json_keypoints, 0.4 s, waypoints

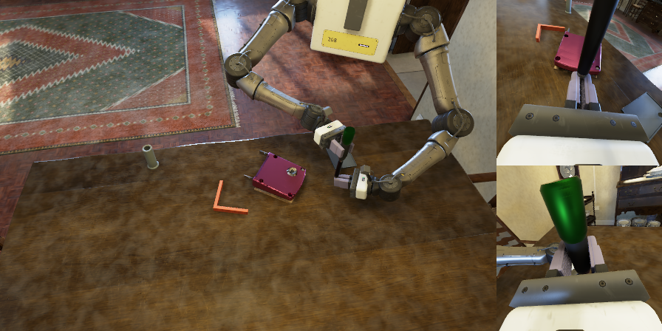R 562 98 292, 63 77 0, 77 -63 -1, 29. L 560 108 126, 1 -98 -21, -100 -1 1, 5. Base. Camera 1345 86 1095, -59 -24 -77, -37 93 -1
{"right": {"points": [486.0, 5.6, 292.0, 543.1, 114.0, 292.6, 581.0, 82.9, 292.3]}, "left": {"points": [559.5, 225.2, 151.6, 548.1, 107.8, 126.2, 572.6, 108.1, 126.0]}, "base": [0.0, 0.0, 0.000]}

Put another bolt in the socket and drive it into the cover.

{"right": {"points": [486.5, 5.4, 289.6, 547.9, 110.2, 290.6, 577.1, 86.4, 290.4]}, "left": {"points": [560.4, 225.5, 155.9, 551.1, 108.0, 131.1, 571.1, 108.2, 131.0]}, "base": [-0.3, -0.1, 0.000]}
